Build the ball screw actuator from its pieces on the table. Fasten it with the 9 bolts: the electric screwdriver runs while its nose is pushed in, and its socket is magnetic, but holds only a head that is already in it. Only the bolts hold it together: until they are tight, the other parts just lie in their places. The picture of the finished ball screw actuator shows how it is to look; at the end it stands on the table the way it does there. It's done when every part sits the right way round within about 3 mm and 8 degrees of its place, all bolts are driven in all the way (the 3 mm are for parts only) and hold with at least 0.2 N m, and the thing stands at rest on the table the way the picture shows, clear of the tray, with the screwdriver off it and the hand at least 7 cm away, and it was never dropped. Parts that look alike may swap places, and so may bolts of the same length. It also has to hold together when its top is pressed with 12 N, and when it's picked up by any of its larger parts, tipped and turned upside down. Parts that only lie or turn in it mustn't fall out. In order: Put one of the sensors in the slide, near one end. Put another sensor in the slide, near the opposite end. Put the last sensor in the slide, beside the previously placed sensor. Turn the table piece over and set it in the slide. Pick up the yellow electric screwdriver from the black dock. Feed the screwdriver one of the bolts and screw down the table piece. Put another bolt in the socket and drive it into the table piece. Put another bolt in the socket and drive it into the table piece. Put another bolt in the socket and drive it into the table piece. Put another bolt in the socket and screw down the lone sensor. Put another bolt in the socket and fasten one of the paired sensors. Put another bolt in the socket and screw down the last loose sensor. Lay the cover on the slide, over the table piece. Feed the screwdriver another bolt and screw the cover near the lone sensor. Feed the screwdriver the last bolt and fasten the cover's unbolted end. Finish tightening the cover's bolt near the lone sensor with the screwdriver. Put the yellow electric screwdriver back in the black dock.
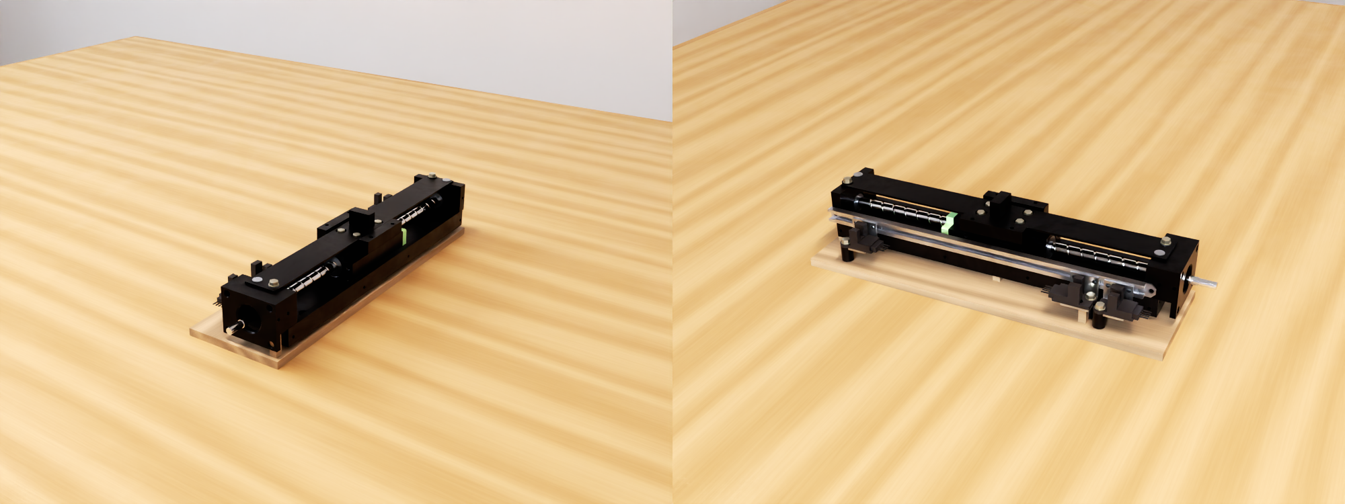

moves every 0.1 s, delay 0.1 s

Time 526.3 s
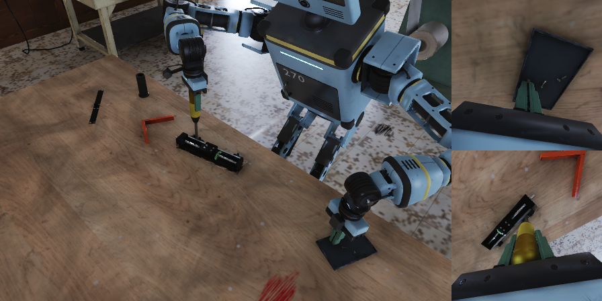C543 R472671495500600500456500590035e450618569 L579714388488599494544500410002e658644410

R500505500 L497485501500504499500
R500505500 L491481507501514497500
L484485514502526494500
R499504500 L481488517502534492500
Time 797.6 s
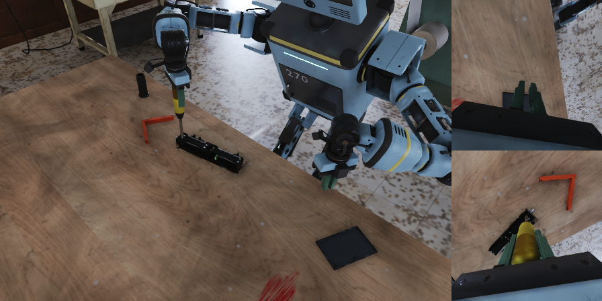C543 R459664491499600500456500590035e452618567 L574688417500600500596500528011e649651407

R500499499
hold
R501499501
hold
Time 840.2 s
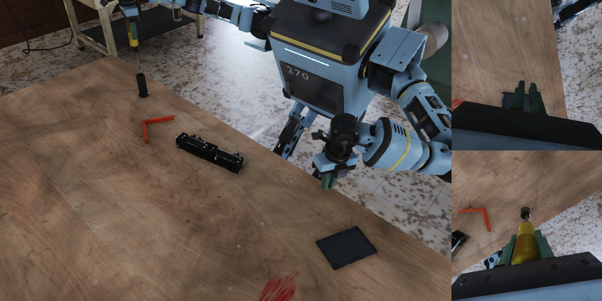C543 R404646580499600500456499590035e465623616 L574688417501600500596499528011e649649408

R501511496
R501520496
R501527498
R501530500
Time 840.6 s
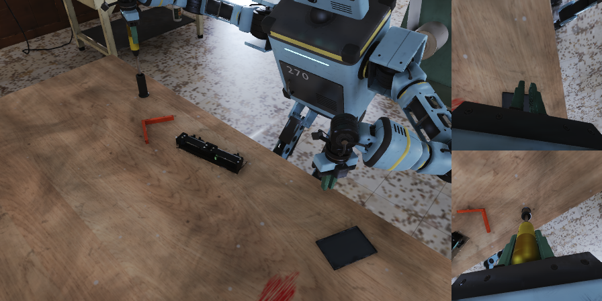C543 R404651579499600500456499590035e466624617 L574688417501600500596499528011e649649408

R500530501
R500528500
R500526501
R501520501
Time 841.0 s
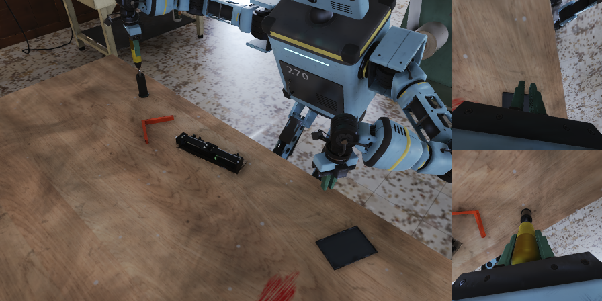C543 R404665579499600500456499590035e468626620 L574688417501600500596499528011e649649408

R500513500
R500509499
R500507499
R501506500
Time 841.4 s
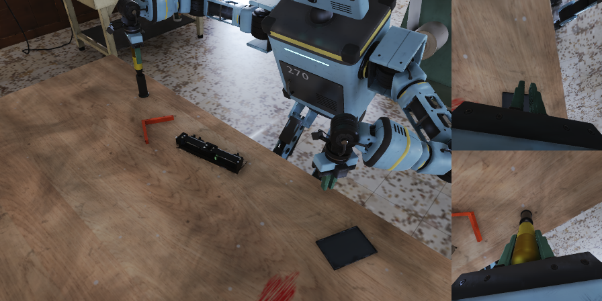C543 R404673579499600500456500590035e468626621 L574688417501600500596499528011e649649408

R500505501
R500503501
R500501500
hold
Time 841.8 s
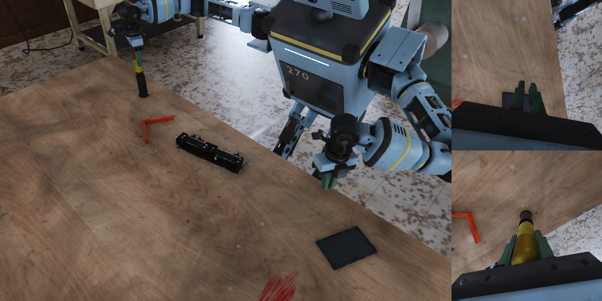C543 R404676579499600500456500590035e469627622 L574688417501600500596499528011e649649408

hold
hold
R500499500500500500521
hold
hold
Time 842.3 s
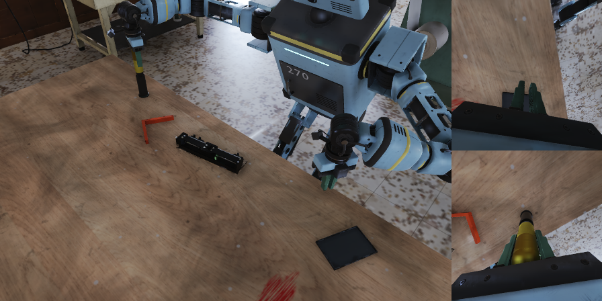C543 R404676579500600500456500590043e469627621 L574688417501600500596499528011e649649408

hold
R500499500
R500493500
R501484499
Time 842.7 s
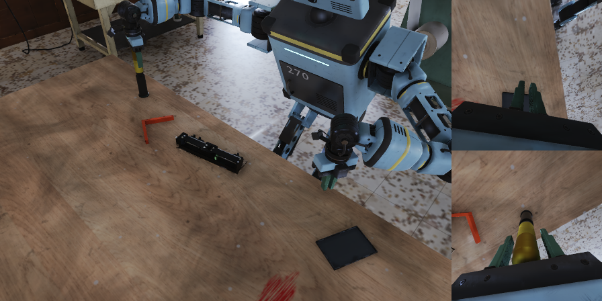C543 R404675579500600500456500590056e469627621 L574688417501600500596499528011e649649408

R501475499
R500469499
R500467499
R501466499
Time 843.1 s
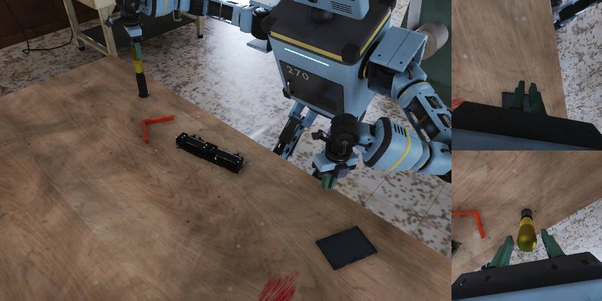C543 R405663579499600500456500590056e468626620 L575688417501600500596499528011e649649408

R501466500
R500468500
R500477500
R500486500
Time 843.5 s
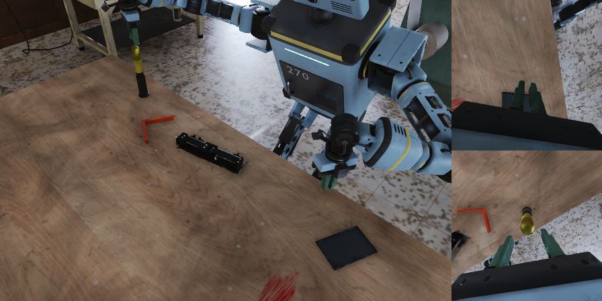C543 R405649578499600500456500590056e465624617 L575688417501600500596499528011e649649408

R500494500
R500498500
hold
hold
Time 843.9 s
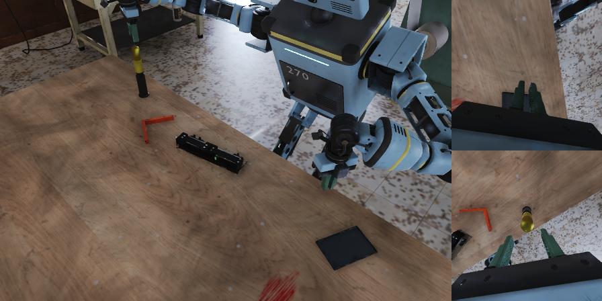C543 R405646578499600500456500590056e465623616 L575688417501600500596499528011e649649408

hold
hold
hold
hold
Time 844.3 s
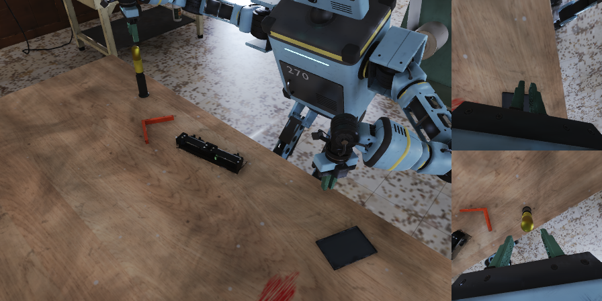C543 R405646578499600500456500590056e465623616 L575688417501600500596499528011e649649408

hold
hold
hold
hold
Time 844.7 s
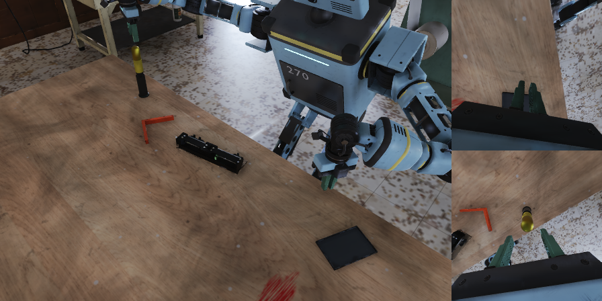C543 R405646578499600500456500590056e465623616 L575688417501600500596499528011e649649408

done
